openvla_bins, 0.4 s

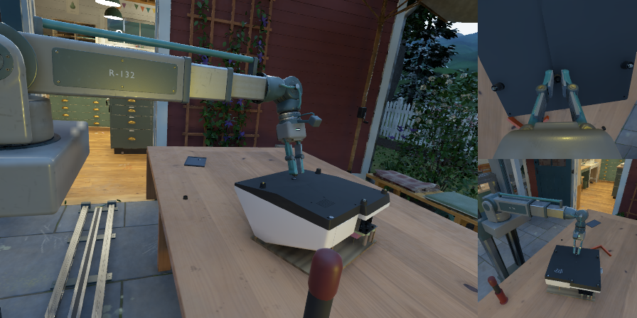R 165 28 809, 12 99 -4, -81 7 -58, 14. Base. Camera 1163, 10 -96 -26

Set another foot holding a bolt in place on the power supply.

128 130 128 128 128 128 25 128 128 128
